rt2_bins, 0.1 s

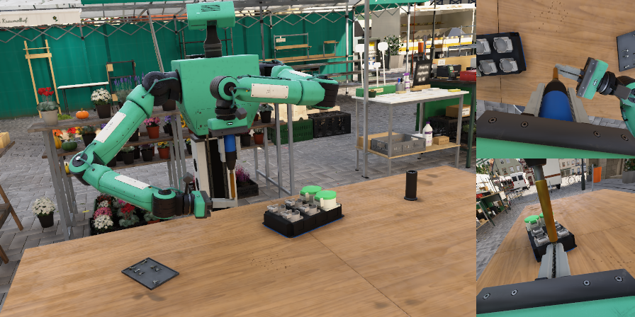R 536 -119 131, 9 99 -15, 100 -9 -1, 3. L 539 -110 283, 0 0 -100, 0 -100 0, 36. Base. Camera 1671 -445 600, -92 29 -27, 32 94 -7

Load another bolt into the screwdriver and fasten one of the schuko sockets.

0 128 128 128 128 128 128 255 128 128 127 128 128 128 255 128 128 128
